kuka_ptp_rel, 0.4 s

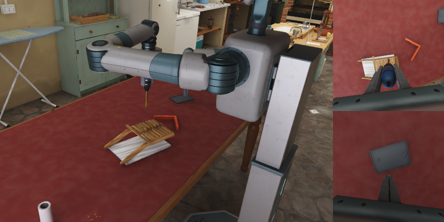R joints 47 58 -55 89 -108 87 69, 573 -466 829, -5 5 -100, -70 -71 0, 2. L joints 88 18 -81 107 89 -98 73, 536 3 1058, 1 0 -100, -28 -96 0, 36. Torso joints 767. Camera -262 1065 1594, 48 -75 -46, -82 -56 6

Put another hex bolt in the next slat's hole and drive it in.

R: PTP_REL {A1 -0.45, A2 1.11, A3 -3.27, A4 11.64, A5 -7.54, A6 -4.71, A7 -16.41}
R: GRIP(0.0)
L: PTP_REL {A1 0.00, A2 -0.04, A3 -0.01, A4 -0.06, A5 0.00, A6 0.00, A7 -0.02}
L: GRIP(0.1)
